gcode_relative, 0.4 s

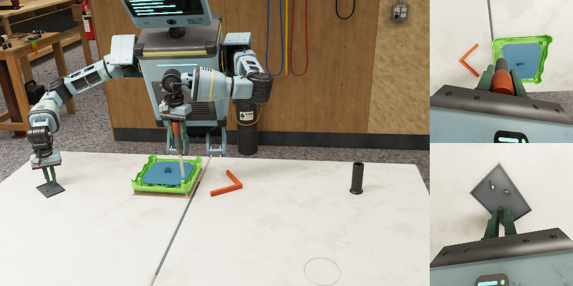R 446 -504 28, 0 0 -100, 41 -91 0, 12. L 457 57 239, 1 0 -100, -34 -94 -1, 34. Base. Camera 1838 442 868, -89 -16 -42, -15 99 -7

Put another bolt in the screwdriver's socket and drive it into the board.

T1 G91 G1 X3.2 Y1.5 Z-7.3 A0.1 B0.0 C0.6 S11.8
T2 G91 G1 X0.0 Y0.0 Z0.0 A0.0 B0.0 C0.0 S0.4
